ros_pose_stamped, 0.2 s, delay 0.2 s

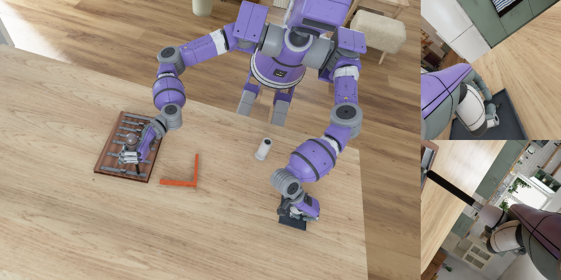R 698 -468 168, 46 -88 -5, 88 47 -4, 0, tips 35 64 102, 20 38 68, 6 37 67, -9 34 62. L 644 179 13, -1 10 -100, 5 -99 -10, 1, tips 17 -35 107, 19 -59 108, 6 -44 74, -10 -40 66. Base. Camera 1077 -156 902, -59 -5 -81, -26 96 13
right_pose: {position: {x: 0.6981, y: -0.4676, z: 0.1683}, orientation: {x: 0.362, y: 0.629, z: -0.368, w: 0.581}}
right_gripper: {position: 0.0000}
right_thumb: {thumb_x: 0.0354, thumb_y: 0.0643, thumb_z: 0.1021}
right_index: {index_x: 0.0201, index_y: 0.0378, index_z: 0.0678}
right_middle: {middle_x: 0.0058, middle_y: 0.0368, middle_z: 0.0673}
right_ring: {ring_x: -0.0094, ring_y: 0.0336, ring_z: 0.0618}
left_pose: {position: {x: 0.6439, y: 0.1790, z: 0.0126}, orientation: {x: -0.999, y: -0.023, z: 0.003, w: 0.048}}
left_gripper: {position: 0.0015}
left_thumb: {thumb_x: 0.0175, thumb_y: -0.0347, thumb_z: 0.1068}
left_index: {index_x: 0.0185, index_y: -0.0586, index_z: 0.1076}
left_middle: {middle_x: 0.0062, middle_y: -0.0438, middle_z: 0.0740}
left_ring: {ring_x: -0.0103, ring_y: -0.0399, ring_z: 0.0663}
base: {forward: 0.0000, left: 0.0000, turn_left: 0.000}

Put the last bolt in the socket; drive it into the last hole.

right_pose: {position: {x: 0.6977, y: -0.4675, z: 0.1687}, orientation: {x: 0.364, y: 0.630, z: -0.367, w: 0.580}}
right_thumb: {thumb_x: 0.0348, thumb_y: 0.0655, thumb_z: 0.1013}
right_index: {index_x: 0.0202, index_y: 0.0458, index_z: 0.0569}
right_middle: {middle_x: 0.0048, middle_y: 0.0438, middle_z: 0.0593}
right_ring: {ring_x: -0.0100, ring_y: 0.0415, ring_z: 0.0555}
left_pose: {position: {x: 0.6521, y: 0.1768, z: 0.0076}, orientation: {x: -0.998, y: -0.024, z: 0.003, w: 0.061}}
left_gripper: {position: 0.0010}
left_thumb: {thumb_x: 0.0175, thumb_y: -0.0348, thumb_z: 0.1068}
left_index: {index_x: 0.0185, index_y: -0.0585, index_z: 0.1075}
left_middle: {middle_x: 0.0061, middle_y: -0.0439, middle_z: 0.0742}
left_ring: {ring_x: -0.0103, ring_y: -0.0399, ring_z: 0.0664}
